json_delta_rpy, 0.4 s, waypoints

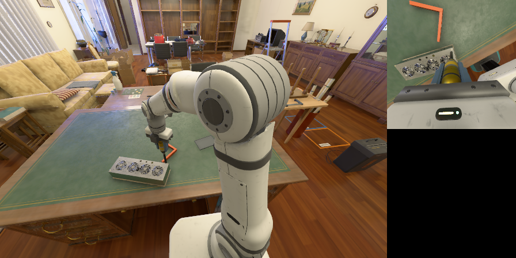R 433 240 225, 0 1 -100, -47 -88 -1, 32. Base. Camera 7 140 709, 74 -9 -66, -12 -99 0

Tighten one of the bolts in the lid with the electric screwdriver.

{"arm": {"position": {"x": 3.7, "y": -3.7, "z": -4.8}, "grip": 0.00}, "base": {"forward": -0.1, "left": 0.0, "turn_left": 0.0}}
